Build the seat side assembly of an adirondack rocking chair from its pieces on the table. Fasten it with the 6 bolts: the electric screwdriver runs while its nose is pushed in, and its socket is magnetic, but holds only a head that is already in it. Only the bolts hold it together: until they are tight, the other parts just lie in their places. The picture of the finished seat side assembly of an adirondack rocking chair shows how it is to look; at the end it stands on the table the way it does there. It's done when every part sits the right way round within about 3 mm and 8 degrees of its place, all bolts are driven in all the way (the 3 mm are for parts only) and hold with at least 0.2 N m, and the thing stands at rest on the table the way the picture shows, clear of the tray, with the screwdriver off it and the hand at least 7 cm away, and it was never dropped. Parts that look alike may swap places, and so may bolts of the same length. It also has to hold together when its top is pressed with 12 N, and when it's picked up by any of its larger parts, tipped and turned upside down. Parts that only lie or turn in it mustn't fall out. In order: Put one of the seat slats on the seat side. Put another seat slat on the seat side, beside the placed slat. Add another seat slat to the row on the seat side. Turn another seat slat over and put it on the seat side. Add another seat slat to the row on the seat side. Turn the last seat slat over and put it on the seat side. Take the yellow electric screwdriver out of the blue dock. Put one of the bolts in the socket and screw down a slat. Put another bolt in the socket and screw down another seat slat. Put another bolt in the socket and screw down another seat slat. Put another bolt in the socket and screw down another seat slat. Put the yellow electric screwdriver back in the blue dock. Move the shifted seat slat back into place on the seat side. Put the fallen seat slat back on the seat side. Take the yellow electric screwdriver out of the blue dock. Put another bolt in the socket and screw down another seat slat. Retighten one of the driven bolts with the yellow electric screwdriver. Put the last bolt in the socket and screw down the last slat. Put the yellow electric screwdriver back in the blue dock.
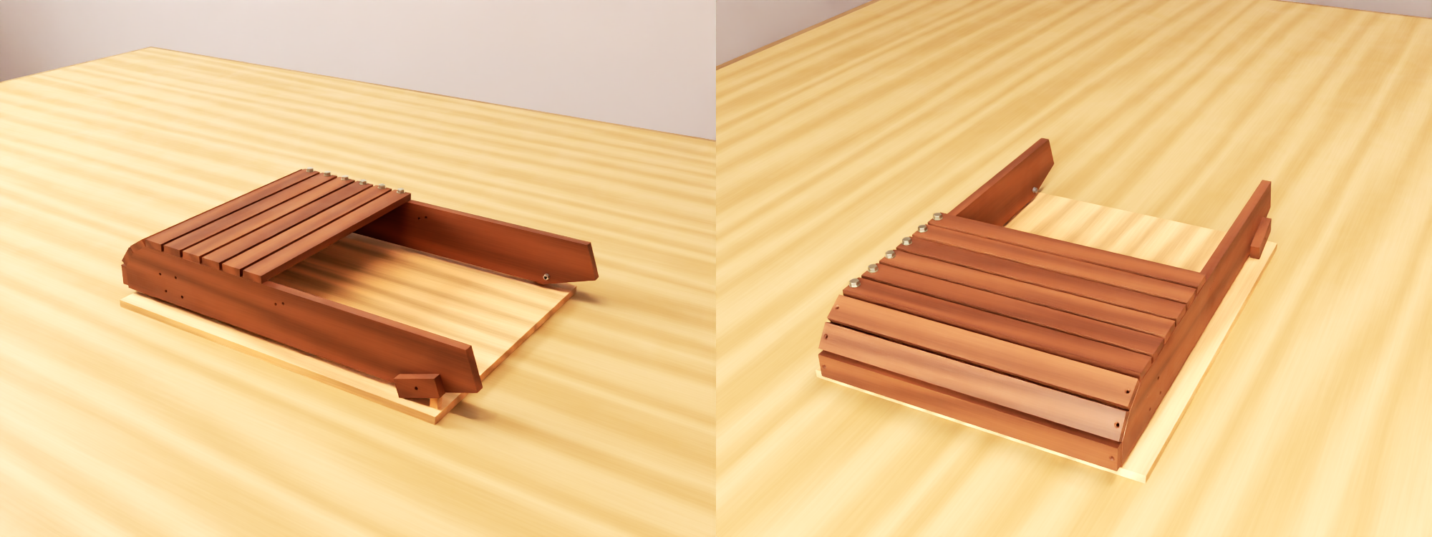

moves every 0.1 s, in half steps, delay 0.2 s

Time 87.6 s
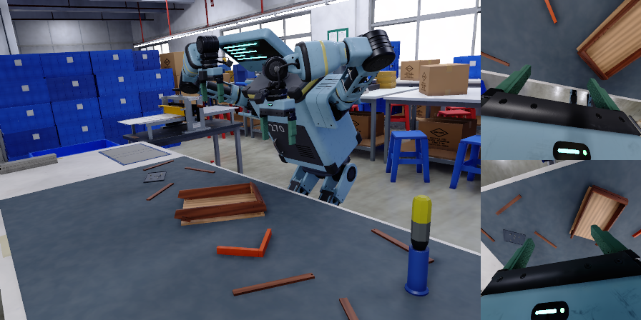C516 R472538609499600500560501420110e443518671 L527563518500600500440500580110e604501527

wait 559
L502500500
L505498497500498500500
L509496494
L514494491500496500500
L520494488498494500500e519498504
L525494484498492500500
L529492483500490500500e528500506
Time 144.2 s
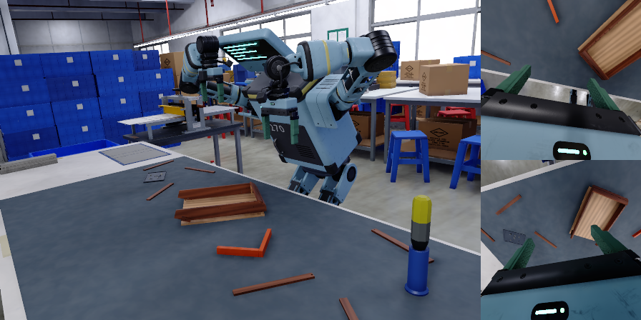C516 R472538609500600500560501420110e443518671 L529562517500600500439500579110e606502527

L535492482500490500500
L539492483500490500500e535502509
L543492482502488502500
L545492482502486502500e541508510
L548496484502486502500
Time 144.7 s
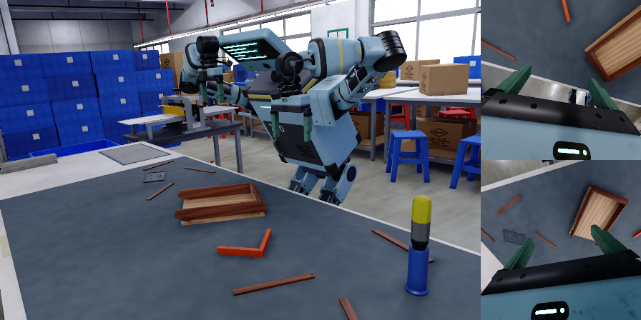C516 R472538609500600500560501420110e443518671 L538561512499600499432500573110e614502529

L550498487502488502500e543514511
L550502487504488501500
L549504489507486503500e545522509
L550508493509486502500
L546510496509488502500e542530507
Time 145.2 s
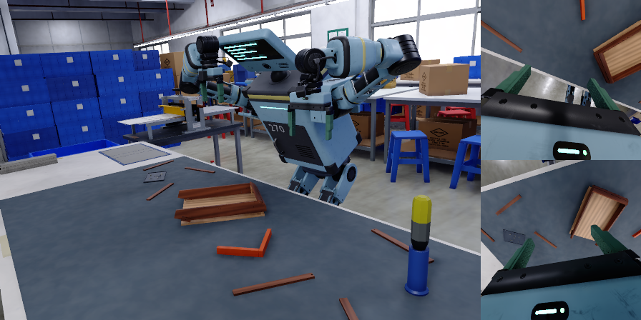C516 R472538609500600500560501420110e443518671 L553560508497600503423496563110e628508531

L543516499509490504500
L540518504511492504500e538538506
L534522507511494504500
L527522511513496503500e527542500
L519526514513498503500e521548495
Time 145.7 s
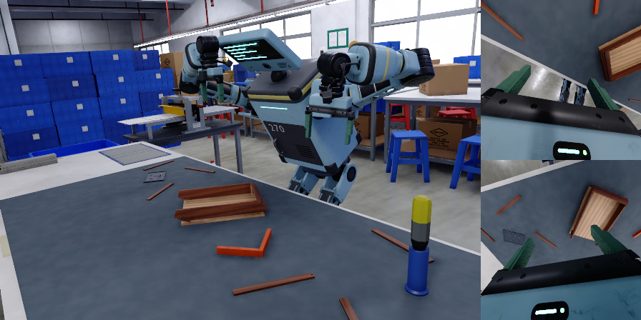C516 R472538609500600500560501420110e443518671 L564563507492599510417488555110e638517533

L514528515513500503500e517550492
L506526519513502503500e510552490
L500526520513504503500e503552487
L492526520511506504500e497554484
L483526518509510504500e488552480
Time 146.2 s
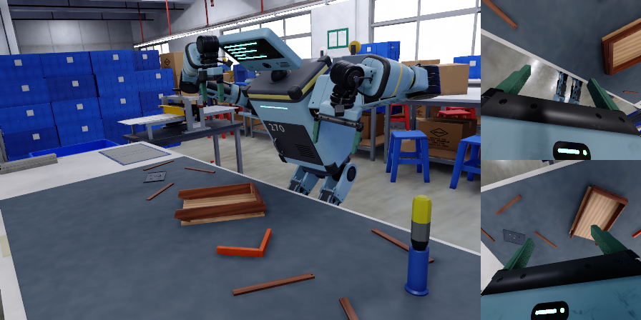C516 R472538609499600500560501420110e443518671 L568570511488597522417478552110e643530532

L473526518509514504500e477550478
L465522518507516505500
L459520517505518503500
L450512515499520504500e454540469
L444514514497520505500e449528470
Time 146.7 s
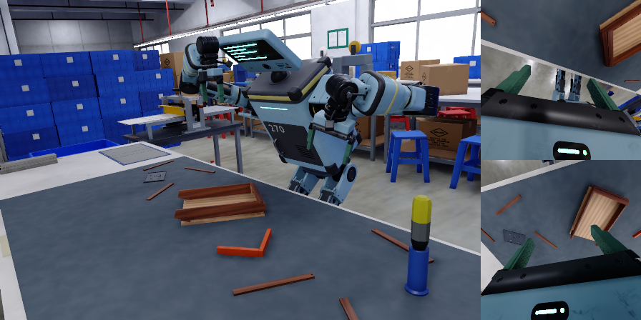C516 R472538609500600501560501420110e443519670 L563577516488594532424470558110e639543526

Re500502500 L439508513495522505500e445520471
L438506516493524504500e438518470
L434492516491526504500e430508470
L436488514488524503500e433496476
L444492514488522501500
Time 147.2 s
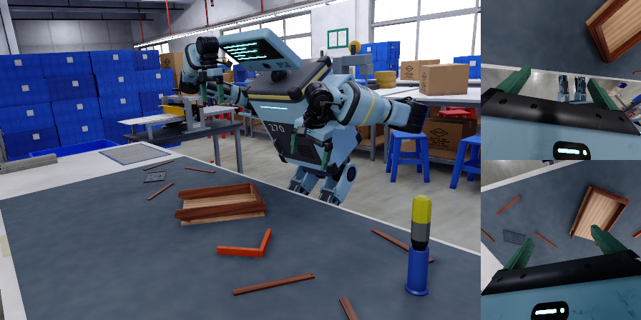C516 R472539609500600501560501420110e443519671 L548580520491594532438469572110e625552518

L446488514486520501500e439486485
L450486515484518501500
L454484514484518499500e449476491
L460486513485516499500
L465482510485514499500e458474495
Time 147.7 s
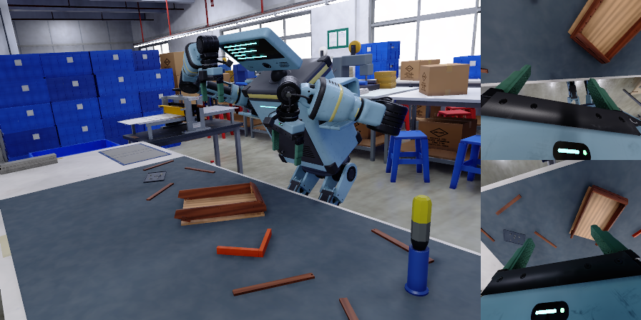C516 R472538609499600500560501420110e443518671 L532577524495598521455479587110e607550513

L469484509485514499500
L473482508487512499500e467476499
L477484507487510499500
L481490506489508498500e478478501
L485492505492506500500
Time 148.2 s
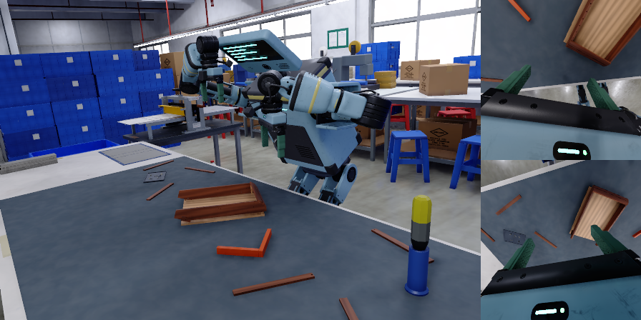C516 R472538609499600500560501420110e444518670 L523572527499600508468492594110e595543512

L488492503494504501500
L492496502496504499500
L496496501
L498498500498500500500
hold
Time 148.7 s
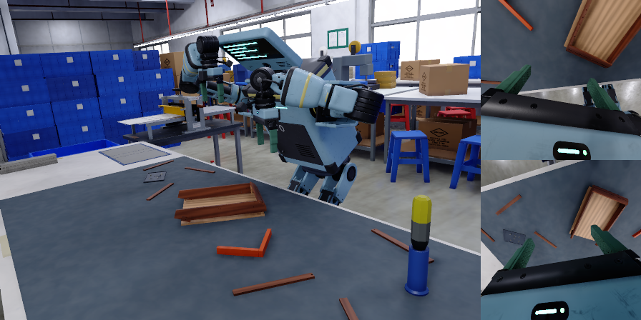C516 R472538609499600500560501420110e443518671 L519570528500600500473500596110e590540512

hold
hold
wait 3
R498504502 L503502497500498500500
R493510506 L512506491500492500500
R482522512e492502528 L527510482500484500492
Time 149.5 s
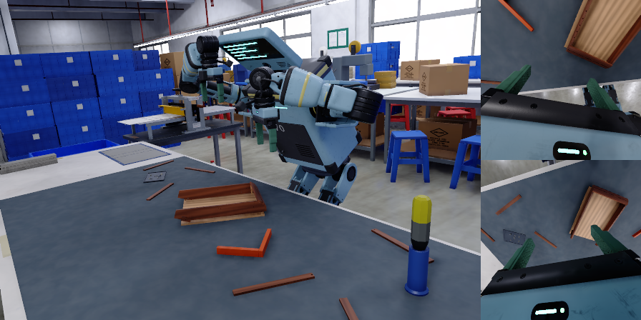C516 R472538609499600500560501420110e443518671 L519570528500600500472500596110e590540512

R466538522e487498552 L549518469500474500500e558504502
R452550533e484496569 L564524457500466500491
R449556540e488492578 L571526448500458500500
R446562542e490500578 L574534445500454500493
R443562541 L574536445500454500500
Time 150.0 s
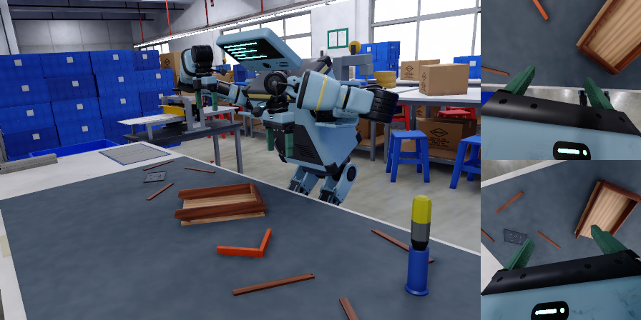C516 R463549616500600501560501420110e440518685 L532575518500600499448500585096e606542513

R443562541 L574534447500454500493
R443564539 L572532447500454500500
R443564539e491536553 L572532447500456500493
R444568543 L576534445500454500500
R444568543 L577532442500454500493
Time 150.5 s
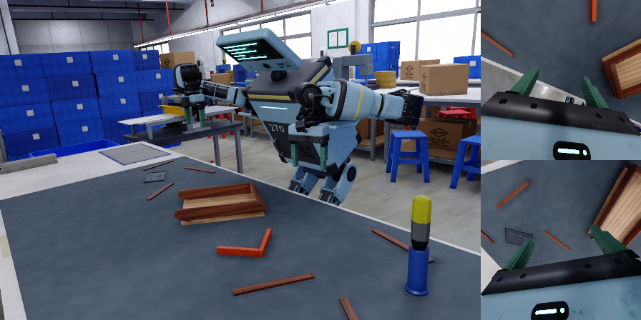C516 R449565626500600500560500420110e437525699 L551584505499600500419500558075e623546518

R442568545 L581532439500454498500
R444562543 L581532439500454498493
R447558538 L581534441500454500500
R455548530 L577534442500456500493
R470532521 L577536442500456500500e527508519
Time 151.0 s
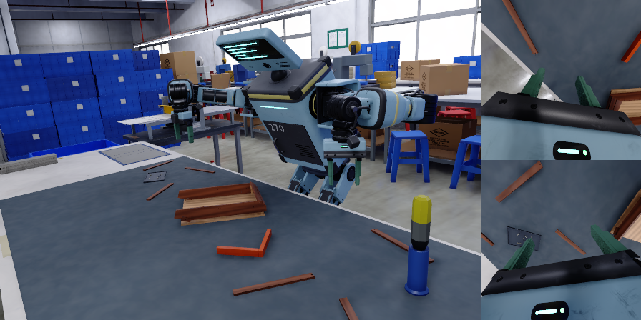C516 R432585638500600500560500420110e436538715 L575594488500600500401500514061e641547527

R485520514e503502512 L577538442500454500492
L577536442498454500500e517504513
L572538447498458498497
L557546461500466498500
L539546473500476500500
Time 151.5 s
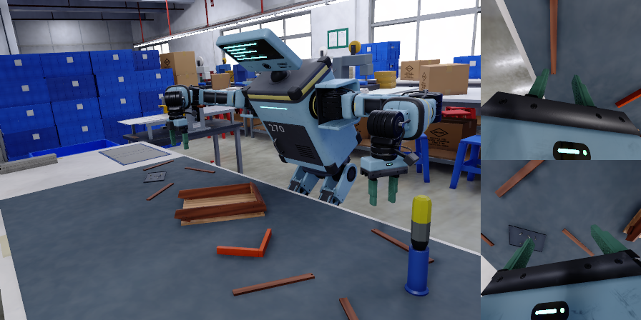C516 R428590642500600501560500420110e437540718 L594603474500600500403500475043e645547531

L519542486
L505530497
hold
hold
L500500500
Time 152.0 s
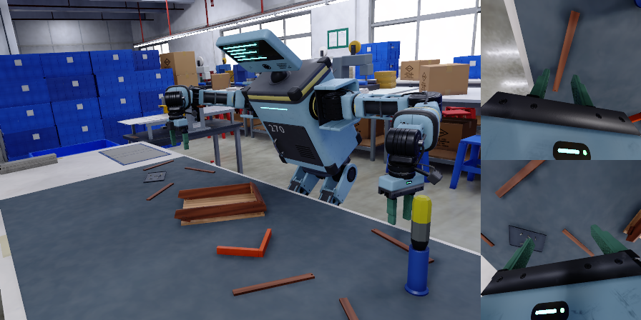C516 R428590642500600501560501420110e437540718 L601613469500600501408500462043e645548531

hold
L500500500
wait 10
L500504500500500500496
L497514505
L493528508500500500490
L492540510
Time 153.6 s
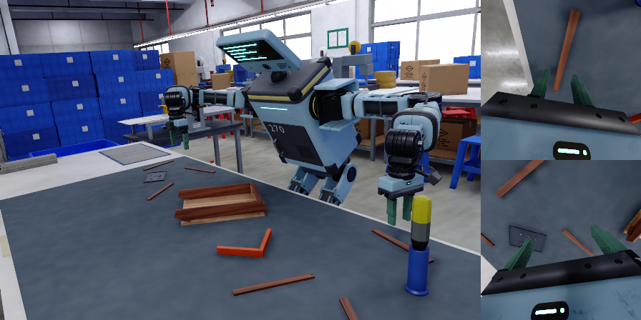C516 R428590642500600501560501420110e437540718 L601614469500600500408500462039e646548531

L492546510500500500496
L493544508
L495536507
L499528504
L502518502
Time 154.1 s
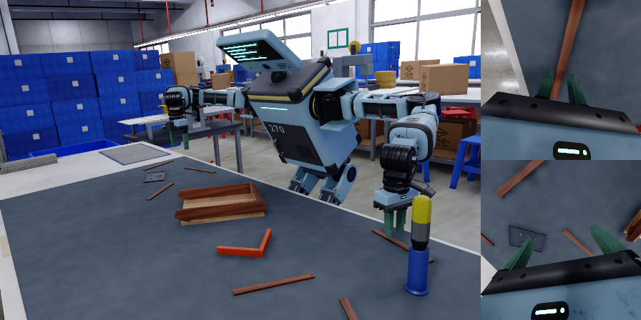C516 R428590642500600501560501420110e437540718 L599625471500600500408500462028e645549530

L502512502
L500508502
hold
L498502500
L500502500
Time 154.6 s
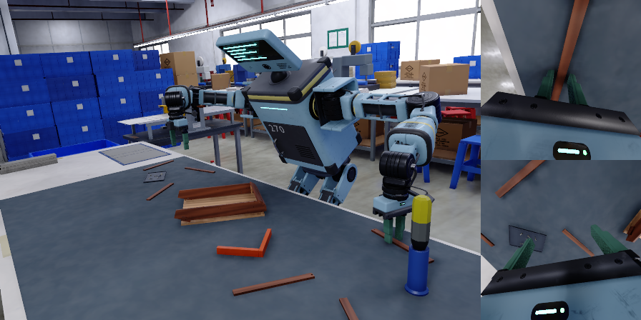C516 R428590642500600501560501420110e437540718 L599629472500600500408500462028e644549529

L500502500498500500480
hold
hold
hold
hold
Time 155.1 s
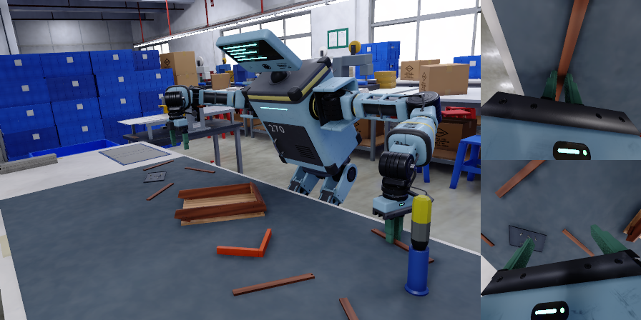C516 R428590642500600501560501420110e437540718 L599629472500600499408500462016e644549530

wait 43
R498500502500502500500 L500498500
R494502510500510500500 L500486500
R488504519500520500492 L500468498
R477508536500540500500 L502446500
R466510552500558500490e514502544 L502432502
R458514569500574500500 L497424505502504498500e510502508
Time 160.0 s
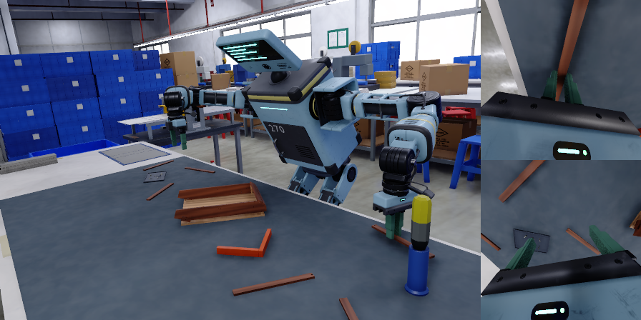C516 R425591646500600501545501411102e438541722 L599623471500600499408499462015e646548531

R453516576500584500492e523508557 L486426511502512498500
R454518580500588500500 L465442528502534498500e500506500
R452512580500590502492e526504554 L444458543501556496500
R455520584502588500500 L428482557503572493500
R452514582500588500492 L415494561505580493500
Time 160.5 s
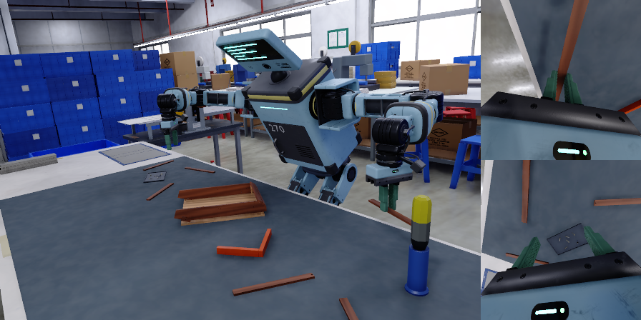C516 R413595667500600501469501405078e444544737 L593606477502600500401502485015e646548532

R454520582500588500500 L416502567507582492500
R453516578500588502492 L419496569505584495500
R453516576500588500500 L423496570507582494500
R453516576500588500492 L423496568509582494500
R451518578500588500500 L423498568509582494500
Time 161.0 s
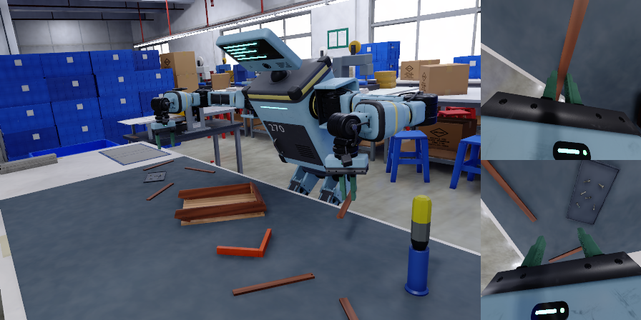C516 R400599689501600500408501460062e450546746 L570604495508600500420507559015e637548525

R452520580500588502492 L423500570509582496500e436502469
R452520580502588502500 L424502572511582495500
R453522578502586500496 L422500572513582495500e417498469
R461532564500572500500 L421498568513580493500
R468538550500556502500 L420492566513582495500
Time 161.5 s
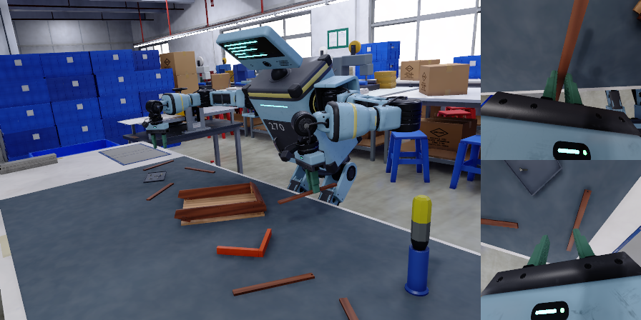C516 R388604708501600501406501534042e453546749 L551604513513599501478502598015e623550518

R481538527500532502500 L421494568516582497500e400500483
R493530508 L420496564516580497500
R500516502 L420496564516580497500
L418496567518580496500
R500502500 L419498569518580496500e388500512
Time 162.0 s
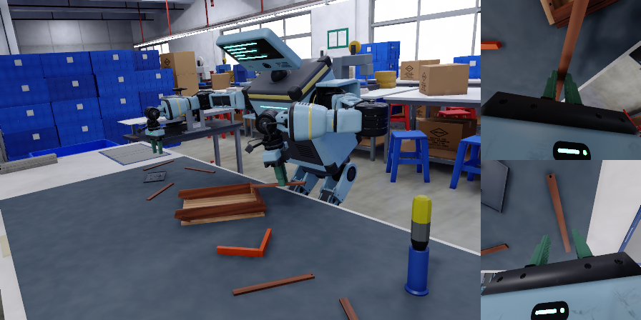C516 R382613717501600500424500565042e452549748 L529602531519598501553488584015e596550512

Re498494498 L418500567520580496500
L425506561518572496500
L436514553516562499500
L458534534512540499500
L481542514506520501500
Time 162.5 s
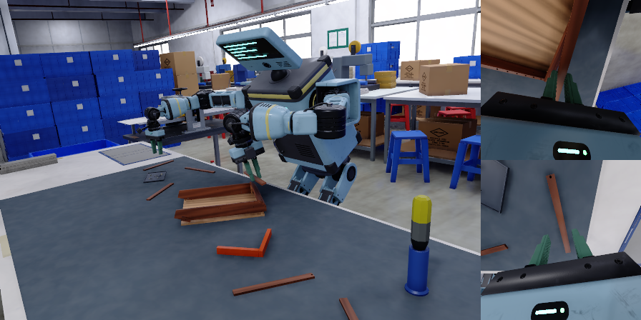C516 R382613717500600500423500564042e452549748 L506604550526597502595474519015e562551517

L495542505
L498534502
L500520500
hold
hold
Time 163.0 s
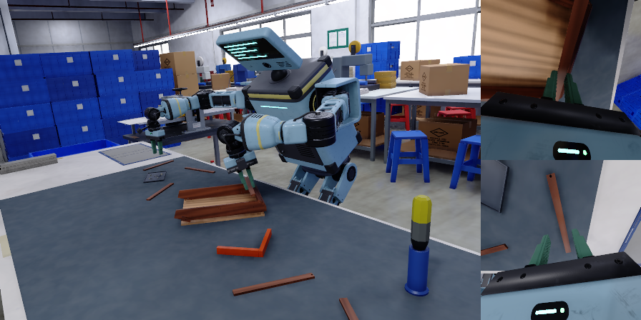C516 R382613717500600500423500564042e452549748 L503613552526597503596474510015e559556519

L500498500
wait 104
R500502500500500500496 L500502500
R500514500 L502506498
R500528502500500500493 L501508494
R500540502 L501508494500498500500
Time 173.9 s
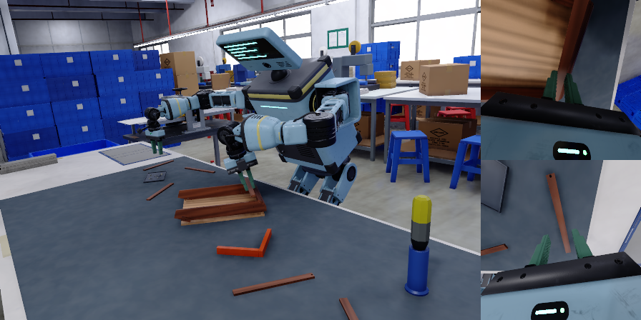C516 R382613717500600500423500564038e452549748 L503613552526597503596474510015e560556519

R500546502500500500497 L501508496
R498544502 L502508498
R498538500 L502506498
R498528500 L500504500
R498520502 L500502500
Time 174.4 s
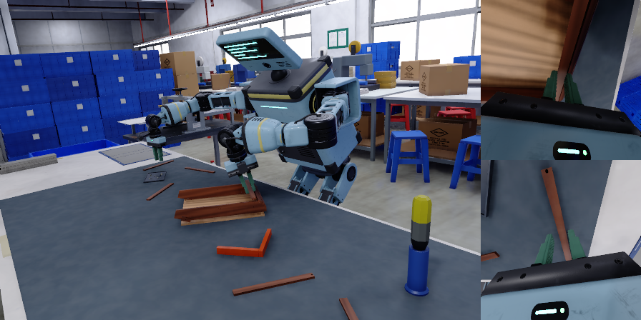C516 R382624718501600501423500564028e451551747 L504615551526597503596474511015e560558519

R498512502 L500502500
R500510500
R502506500
R500504500
hold
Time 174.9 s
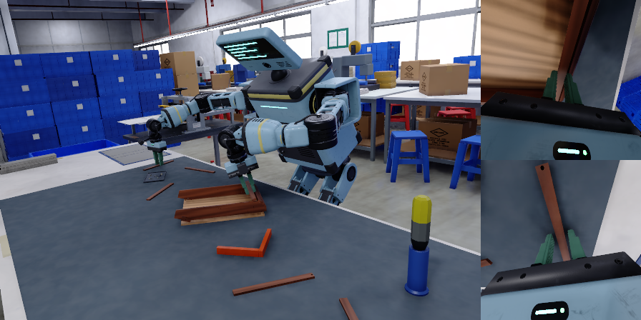C516 R382629718501600500423500564028e450552746 L504616551526597503596474511015e560558519

hold
R500500500500500500480
hold
hold
hold
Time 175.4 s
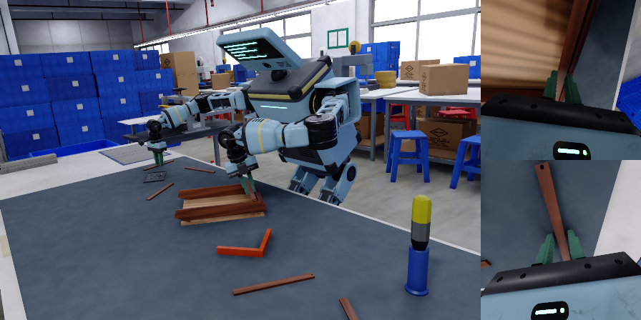C516 R382630718501600500423500564020e450552746 L504616551526597503596474511015e560558519

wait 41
L502500500500500500514
L502500500500500500507
hold
hold
hold
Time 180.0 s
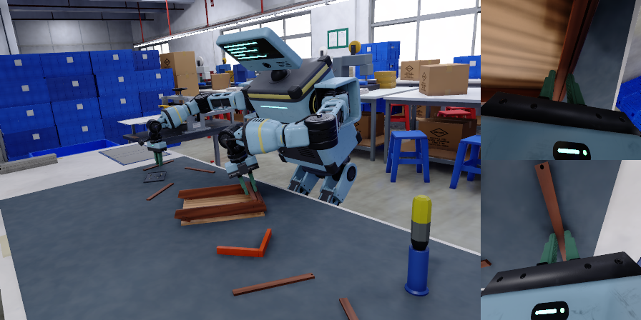C516 R382630718501600500423500564015e450552746 L504616551525597503596474511022e561558519

R500492500 L498492500
R500478500 L498480500
R502456502 L496458501503502503500
R505440503 L492436502510506510503
R506430501 L478426511525516523500
R507428496500500498500 L464424522541526540506
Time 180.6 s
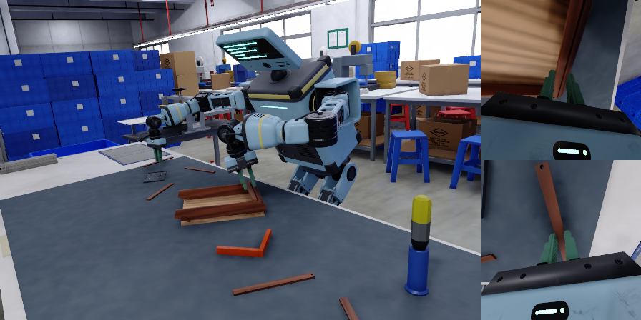C516 R382623718500600500423500564015e451551747 L503609551523597504597476509022e561556518

R512428479495502495500 L451424529551532554500e548502484
R523432456490502492500 L443428531550534563503
R533446437485502487500 L444430533547534567500
R543460423478504482500e495488495 L446426532546532572503
R549468414475504481500 L447426530542526573500
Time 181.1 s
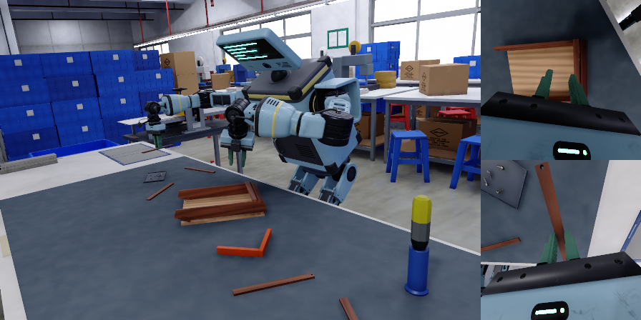C516 R386604712504600495424506565015e453548750 L491589558486590542595523481032e570555515

R552468411475504481500 L447422530539522577504
R555468412477504480500 L449420528536518580500
R555466412477504480500 L450418523532514583500e499568515
R556466410477504480500e494494491 L453424520529508578500
R556464408475504481500 L459432517525504570503e480572529
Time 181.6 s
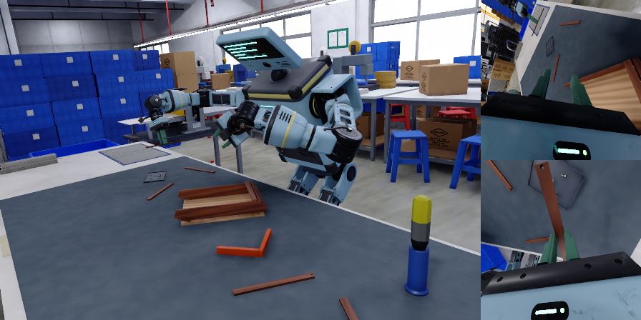C516 R402594686522593472431536563015e451547748 L476565566448537577542590485039e576572517

R553464407475504481500e491492488 L470446511520500553500
R554470408477504478500 L481474506513498532500e482548522
R553464407475504479500e488492482 L490480502508498519500
R555468406477504478500 Le495516505
R554460410477504480500e488494482 L500496500500500502500
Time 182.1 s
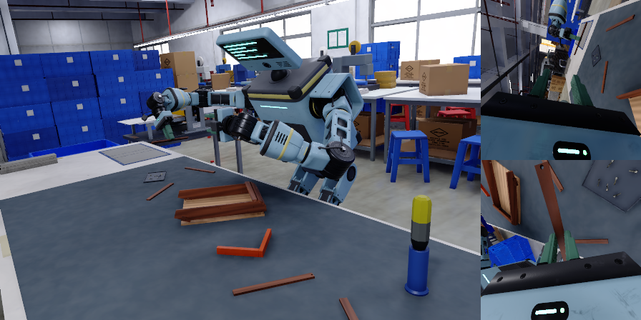C516 R415585663536581454441558556015e449546745 L469553569440502580501600499042e572583522

R558466418477502478500
R556460418475504481500 L500496500
R554472419477504480500
R551468415477502478500e484502475
R551470415477502478500
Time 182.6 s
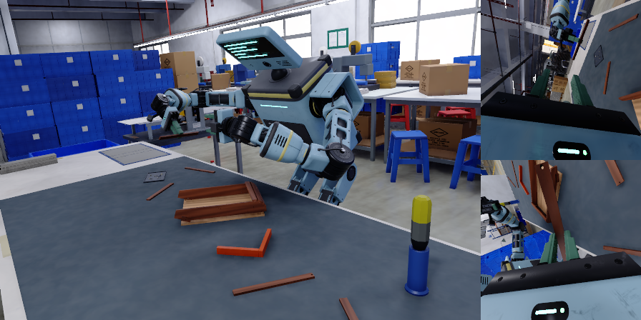C516 R431575640548561437456579543015e446546740 L469553569440500580500600500042e572584523

R553466413477504480500
R553464415477504480500
R555464416477502478500
R556462418477502478500e480512455
R554462419479502478500
